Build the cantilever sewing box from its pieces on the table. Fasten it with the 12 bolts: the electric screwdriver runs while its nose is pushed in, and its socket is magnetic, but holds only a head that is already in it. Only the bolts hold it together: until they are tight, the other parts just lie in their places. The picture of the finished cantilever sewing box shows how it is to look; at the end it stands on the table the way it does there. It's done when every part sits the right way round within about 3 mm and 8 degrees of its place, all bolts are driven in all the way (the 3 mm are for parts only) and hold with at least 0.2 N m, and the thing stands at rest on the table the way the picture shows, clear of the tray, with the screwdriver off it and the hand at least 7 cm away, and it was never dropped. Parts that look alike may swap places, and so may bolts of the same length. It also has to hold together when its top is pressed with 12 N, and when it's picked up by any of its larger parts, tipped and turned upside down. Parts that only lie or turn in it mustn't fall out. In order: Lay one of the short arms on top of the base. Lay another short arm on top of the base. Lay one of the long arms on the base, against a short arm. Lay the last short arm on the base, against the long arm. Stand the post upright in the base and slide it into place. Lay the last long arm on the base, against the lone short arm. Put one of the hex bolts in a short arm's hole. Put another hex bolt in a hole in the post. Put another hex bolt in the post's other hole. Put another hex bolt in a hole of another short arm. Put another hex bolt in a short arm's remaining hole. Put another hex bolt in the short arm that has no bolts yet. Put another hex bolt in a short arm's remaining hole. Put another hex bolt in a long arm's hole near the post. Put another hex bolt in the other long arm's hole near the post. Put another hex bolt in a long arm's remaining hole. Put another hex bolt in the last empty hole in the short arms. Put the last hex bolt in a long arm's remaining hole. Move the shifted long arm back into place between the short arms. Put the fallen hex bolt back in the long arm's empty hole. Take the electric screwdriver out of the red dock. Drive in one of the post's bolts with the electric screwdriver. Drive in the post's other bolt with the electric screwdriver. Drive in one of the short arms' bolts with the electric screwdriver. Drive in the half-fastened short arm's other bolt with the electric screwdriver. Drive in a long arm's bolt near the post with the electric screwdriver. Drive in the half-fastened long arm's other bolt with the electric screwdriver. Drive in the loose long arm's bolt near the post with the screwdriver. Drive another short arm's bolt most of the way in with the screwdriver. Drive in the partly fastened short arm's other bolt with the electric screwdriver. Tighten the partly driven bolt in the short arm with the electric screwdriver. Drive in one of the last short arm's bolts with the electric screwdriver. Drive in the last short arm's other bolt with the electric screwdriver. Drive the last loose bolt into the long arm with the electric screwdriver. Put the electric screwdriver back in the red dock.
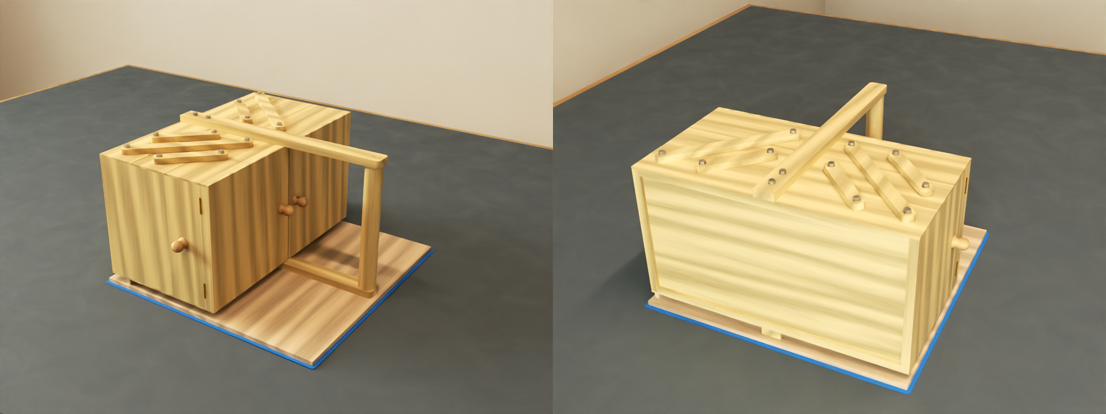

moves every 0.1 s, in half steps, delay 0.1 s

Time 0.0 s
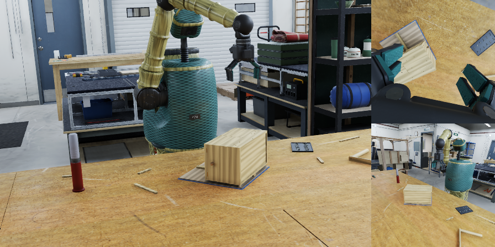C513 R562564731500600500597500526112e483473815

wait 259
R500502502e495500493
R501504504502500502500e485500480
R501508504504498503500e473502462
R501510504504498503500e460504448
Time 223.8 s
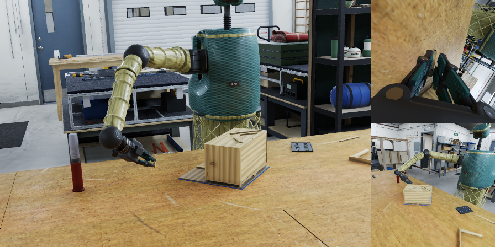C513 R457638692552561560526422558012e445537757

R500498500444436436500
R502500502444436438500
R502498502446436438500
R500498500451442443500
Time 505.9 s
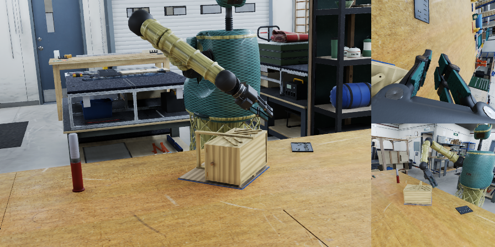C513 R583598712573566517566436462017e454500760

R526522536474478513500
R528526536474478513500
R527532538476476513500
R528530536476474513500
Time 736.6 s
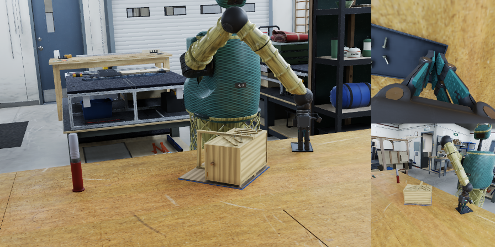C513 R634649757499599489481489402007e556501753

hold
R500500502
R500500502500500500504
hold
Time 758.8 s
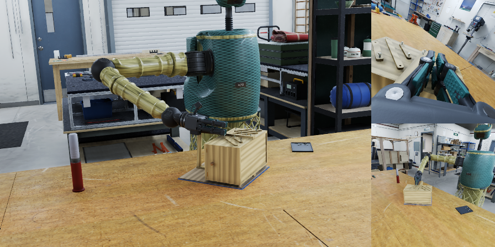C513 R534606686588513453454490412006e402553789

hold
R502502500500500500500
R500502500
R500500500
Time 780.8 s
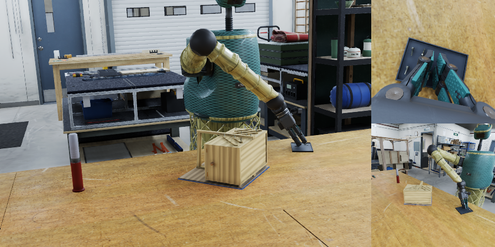C513 R634646773551585490481500402010e521522737

R506496501506500529500
R506494499506500533503e614396570
R506494499505500535500e591432556
R506496499505500535506
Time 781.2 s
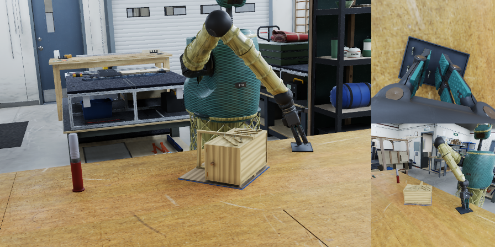C513 R635645772534594494481500402021e540502747

R504498499507500535500
R506496501506500531500
R504498503505500525500
R504500503504500517500
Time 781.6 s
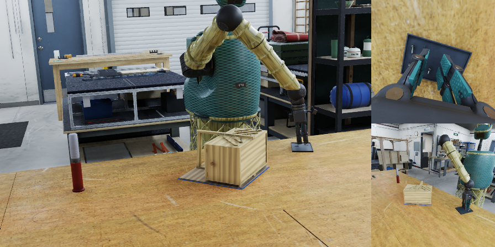C513 R636645772510599498481500402027e551500752

R502500500501500508500
hold
hold
hold
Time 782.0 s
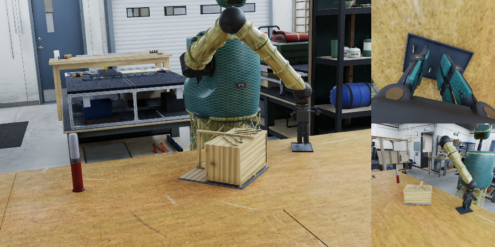C513 R637644772502600499481500402027e553502752

hold
hold
hold
R500500500
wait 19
R500502500
R498504500502502500490
R498506498
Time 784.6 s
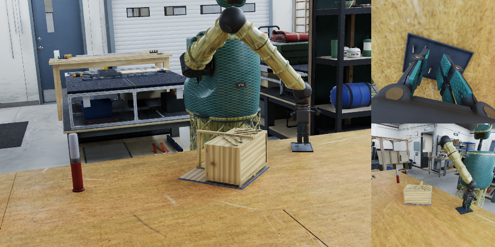C513 R637645772502600499481500402027e553502752

R499508496500504502490
R498510498500504502500
R500510500500504500500
R498510500500504500500
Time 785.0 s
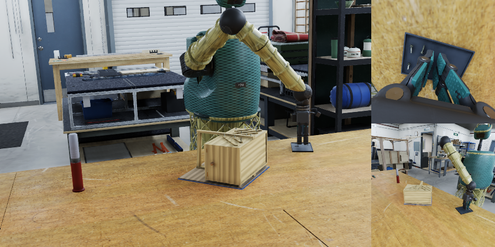C513 R636646772501600500479500402010e554503751

R498510502
R500508502
R502508500
R502508500
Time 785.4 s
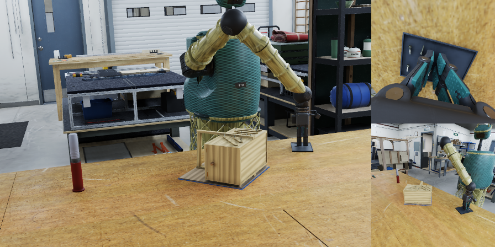C513 R636648772501600500477500403010e555504751

R500506500
R500504500
R500504500
R500504500
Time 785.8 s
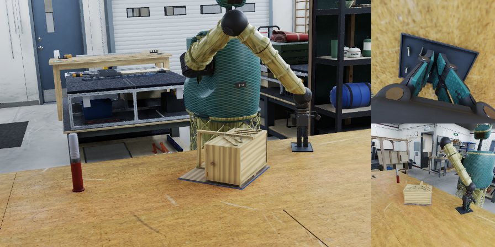C513 R636650772501600500477500403010e555505751

R500500500
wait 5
R500500500500500500490
hold
hold
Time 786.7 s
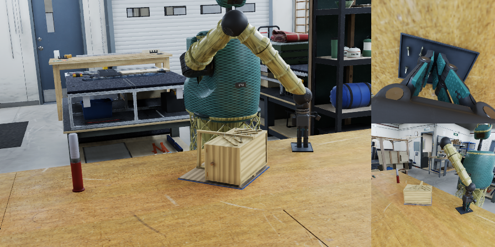C513 R636650772501600500477500403007e555505751

hold
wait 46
R500496500
R500490500
R494482497
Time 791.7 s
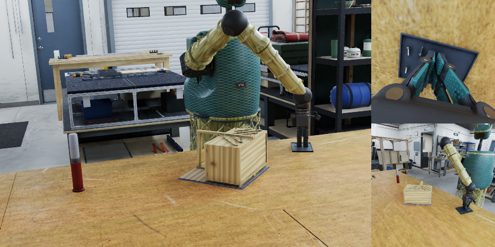C513 R636649771501600500477500403006e555505751

R487472492500502498500
R474464480
R462456471498504498500
R448452465499506496500
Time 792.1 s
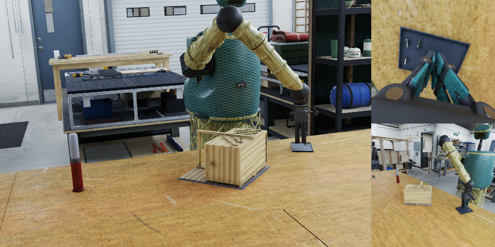C513 R632643769503600500476500403006e550501751

R439450458497506494500
R434452453497508494500e403462499
R432452447495508491500
R431454444493506489500
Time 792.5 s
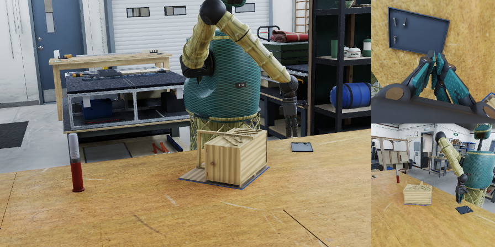C513 R619633759508600497471499404006e532492752

R426452446494506487500e388468509
R426452450494508485500
R430452450492506483500
R434452449490506481500e384480525
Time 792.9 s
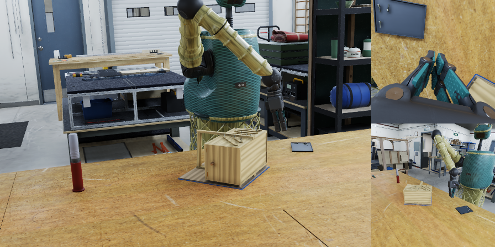C513 R604622748518598491466498406006e508485754

R434450447489506478500
R430452446489506476500
R426452448489504476500e364506535
R428452446487504474500
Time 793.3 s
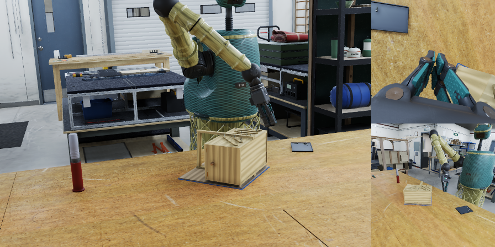C513 R589612737534592483462497408006e482481760

R430454446486504472500e359530542
R434456447486504470500
R436458449484504470500
R440468452484502468500e369574543
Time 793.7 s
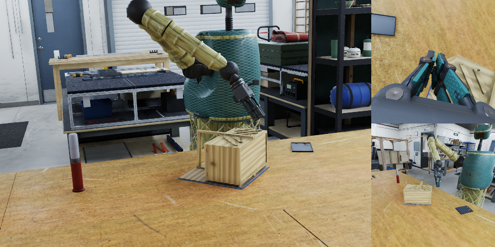C513 R574602725552581473459496409006e452487769

R442478454484502468500
R444488454484502468500
R445492456484502468500
R447494459484502468500
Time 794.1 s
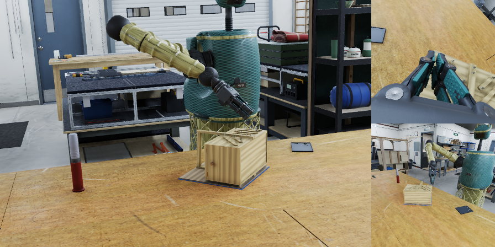C513 R561598715569563464457496410006e426505778

R447496459484500468500
R449498461484500468500
R452498463484502470500
R458500468485502474500
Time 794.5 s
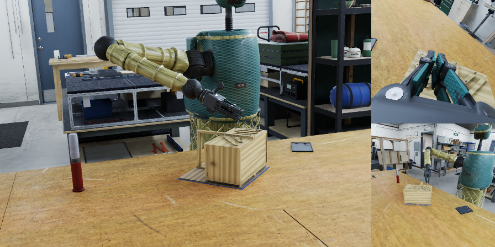C513 R551597707581541458455496411006e408527787

R463504475487500476500
R476506483490500483500
R484506486493500489500
R493506491497500494500
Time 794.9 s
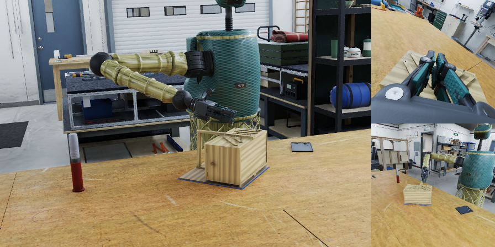C513 R543598702586525455454495411006e400546793

R499506496
hold
hold
hold
hold
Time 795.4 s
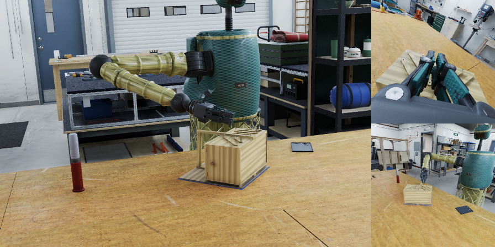C513 R543599701586523454454495411006e400549794

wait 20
R502500500
R500502498
R501506494
R501512490
R499514490
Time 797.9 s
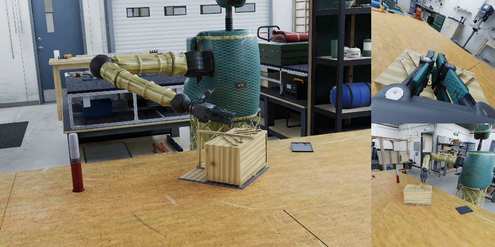C513 R543600700586523454454495411006e400549793

R499514494
R498512498
R500508498
hold
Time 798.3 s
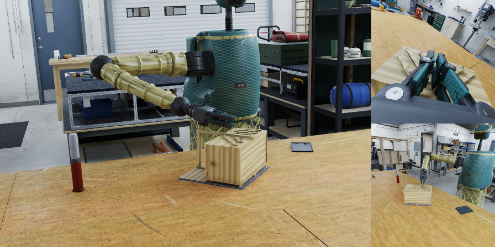C513 R542603699586523454454496411006e401550792

R502500500
hold
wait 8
R500502500
hold
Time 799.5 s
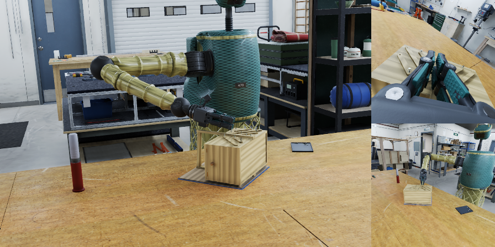C513 R542603698586523454454496411006e401551792

R502502502
R502502502
R502504500
R500504500
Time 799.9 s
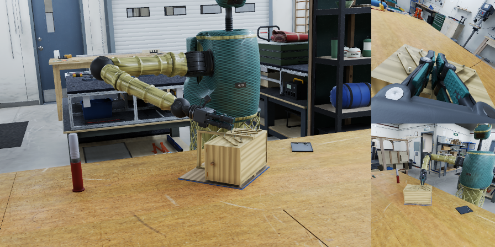C513 R542604699586522454454495411006e401551792

hold
hold
hold
hold
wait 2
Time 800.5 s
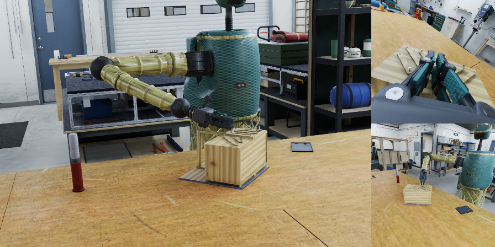C513 R542604699586522454454495411006e401551792

hold
hold
hold
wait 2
R502504500
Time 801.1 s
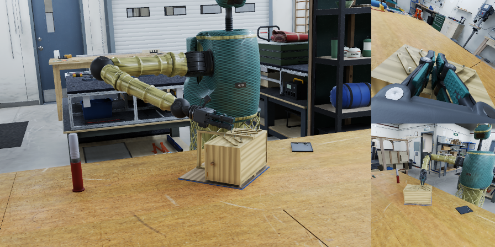C513 R542604699586522454454495411006e401551792

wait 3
R502502502
hold
R500502502
hold
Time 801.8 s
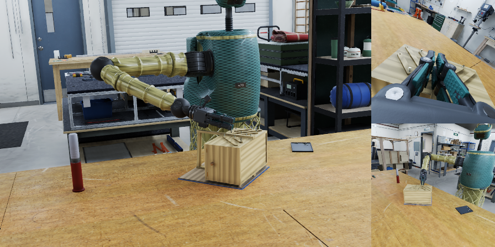C513 R542604699586522454454495411006e401552792

R500504500
R500502498
hold
R502504498
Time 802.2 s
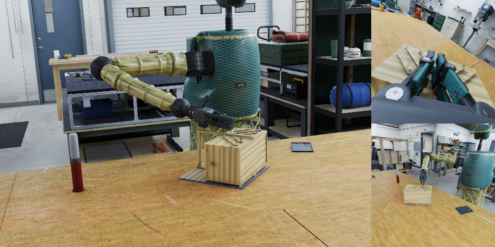C513 R542604699586522455454496411006e401551792

hold
hold
hold
R502500502
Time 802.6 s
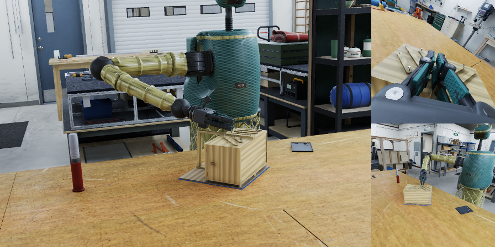C513 R542604698586523454454495411006e401551791

hold
hold
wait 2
Re505486495
hold
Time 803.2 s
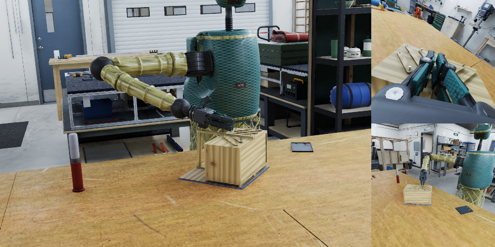C513 R542605698586523454454495411006e401551792

hold
hold
hold
R502504500
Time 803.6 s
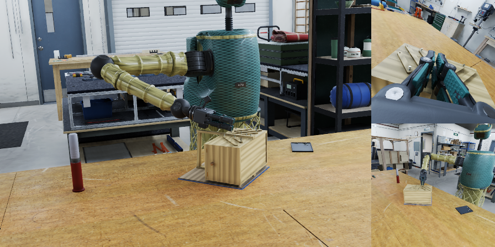C513 R542605698586523454454495411006e401550791

R502506500
R502506500
R502506500
R502506502
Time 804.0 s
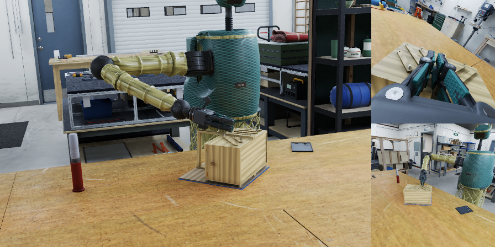C513 R542606698586523454454495411006e401550791

hold
R504502501
hold
R504502499
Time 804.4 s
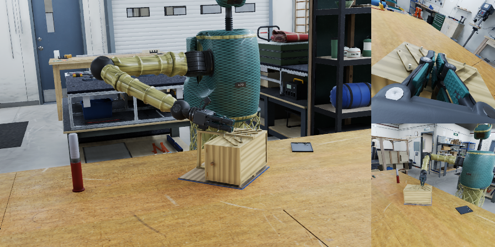C513 R542606698586523454454495411006e401551791

hold
R502502498
R502502500
hold
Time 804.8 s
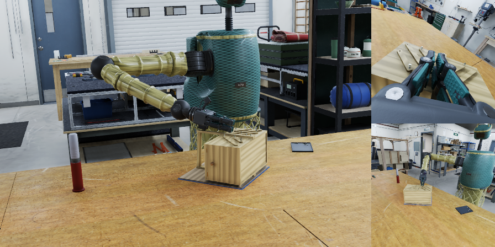C513 R542606698586523454454495411006e401550791

R502500502
R502502502
R501502504
R504502503
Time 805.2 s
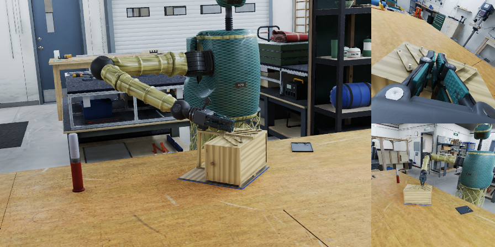C513 R542606698586522454454495411006e401551791

hold
hold
R504500501
hold
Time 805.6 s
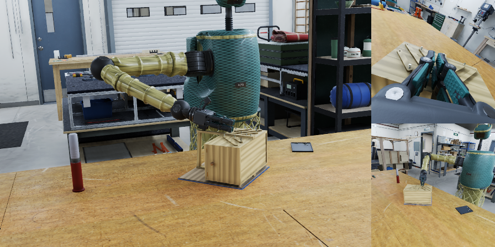C513 R542606698586522454454495411006e401551791

hold
hold
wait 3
Re507476493
hold
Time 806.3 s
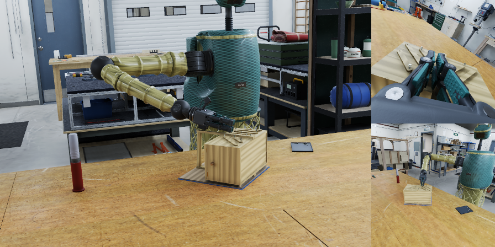C513 R542606698586523454454495411006e401551791

hold
hold
hold
hold
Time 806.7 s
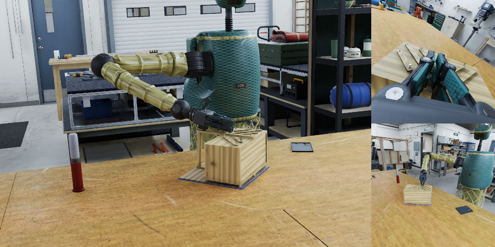C513 R542606698586523454454495411006e402548790

hold
hold
hold
hold
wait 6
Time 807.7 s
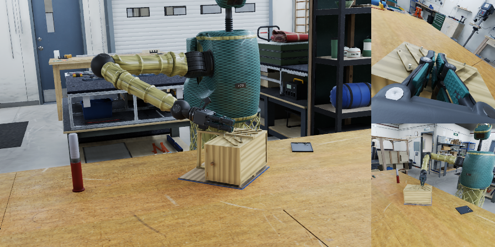C513 R542606698586523454454495411006e402548790

hold
hold
hold
hold
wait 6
